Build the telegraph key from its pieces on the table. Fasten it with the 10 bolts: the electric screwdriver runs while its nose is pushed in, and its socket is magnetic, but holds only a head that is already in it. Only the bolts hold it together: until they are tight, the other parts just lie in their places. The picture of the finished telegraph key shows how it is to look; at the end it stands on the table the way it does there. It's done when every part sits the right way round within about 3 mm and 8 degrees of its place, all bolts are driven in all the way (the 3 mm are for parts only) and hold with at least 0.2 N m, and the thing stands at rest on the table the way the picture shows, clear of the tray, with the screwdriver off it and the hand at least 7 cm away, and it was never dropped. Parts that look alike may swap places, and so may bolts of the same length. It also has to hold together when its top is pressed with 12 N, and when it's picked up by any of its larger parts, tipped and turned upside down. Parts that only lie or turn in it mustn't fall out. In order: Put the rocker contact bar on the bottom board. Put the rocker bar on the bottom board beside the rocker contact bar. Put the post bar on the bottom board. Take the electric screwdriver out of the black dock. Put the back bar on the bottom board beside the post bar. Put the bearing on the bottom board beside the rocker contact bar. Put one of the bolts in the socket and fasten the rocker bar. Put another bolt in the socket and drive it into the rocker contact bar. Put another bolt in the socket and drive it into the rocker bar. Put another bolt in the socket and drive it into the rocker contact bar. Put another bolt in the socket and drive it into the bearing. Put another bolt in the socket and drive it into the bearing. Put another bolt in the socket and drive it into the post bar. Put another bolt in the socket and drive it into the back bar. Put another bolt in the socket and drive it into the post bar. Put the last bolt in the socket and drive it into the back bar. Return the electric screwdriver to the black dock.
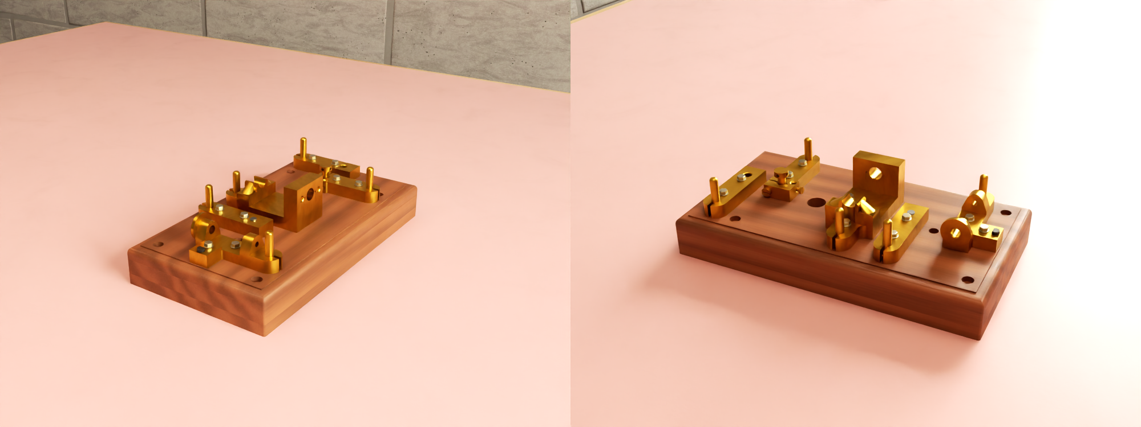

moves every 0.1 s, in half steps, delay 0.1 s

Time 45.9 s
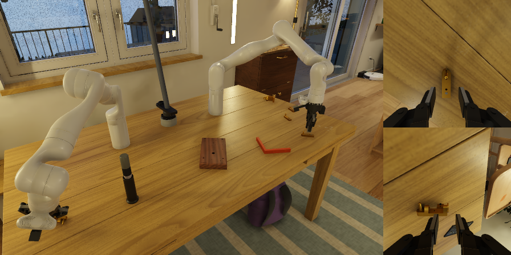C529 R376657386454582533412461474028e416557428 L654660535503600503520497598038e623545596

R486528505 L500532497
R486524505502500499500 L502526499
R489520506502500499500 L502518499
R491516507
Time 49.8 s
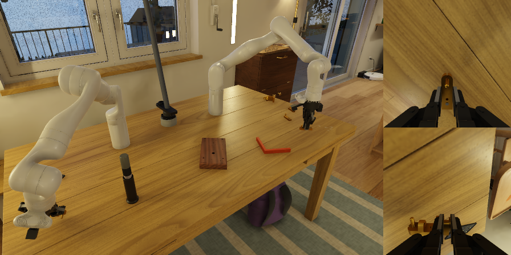C529 R372659391458584533410463479010e413553429 L647655532502600503499497600017e617538593

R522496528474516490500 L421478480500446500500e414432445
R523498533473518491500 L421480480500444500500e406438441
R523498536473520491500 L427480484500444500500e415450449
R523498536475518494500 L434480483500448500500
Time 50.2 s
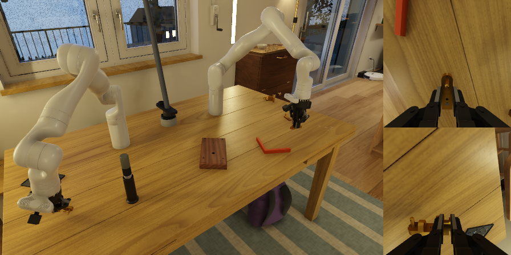C529 R376658396466592521406466496010e412538439 L631650528500600504460497592017e600525582

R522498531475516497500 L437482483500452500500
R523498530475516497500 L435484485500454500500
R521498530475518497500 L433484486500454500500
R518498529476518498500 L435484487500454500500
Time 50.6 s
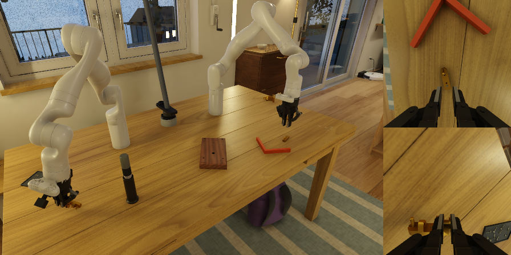C529 R381658403471596507406471515010e414526450 L616646525499600503429497571014e587517577

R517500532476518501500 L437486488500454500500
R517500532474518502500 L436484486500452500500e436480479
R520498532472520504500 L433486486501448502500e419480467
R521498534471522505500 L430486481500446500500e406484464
